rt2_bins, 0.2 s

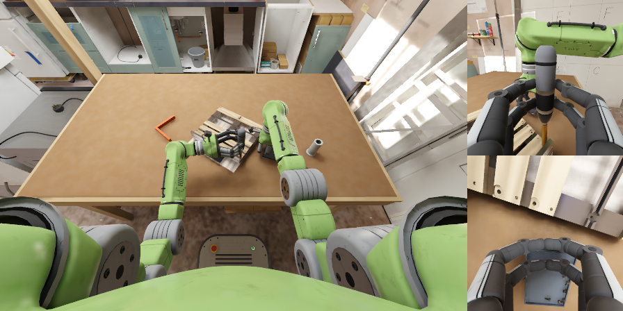R 566 -150 779, 0 3 -100, 97 -24 0, 0, tips 18 -6 130, 18 5 130, -18 7 130, -18 -7 130. L 499 -27 927, 17 -98 1, -98 -17 -1, 23, tips 19 20 145, 18 -19 145, -18 -19 146, -18 20 146. Base. Head 0 58. Camera 101 0 1459, 53 0 -85, 0 -100 0

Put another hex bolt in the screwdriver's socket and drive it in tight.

0 128 128 128 128 128 128 255 128 128 128 128 128 128 128 128 128 128 128 128 128 128 128 128 128 128 239 128 128 128 128 128 128 128 128 128 128 128 128 128 128 128 128 128
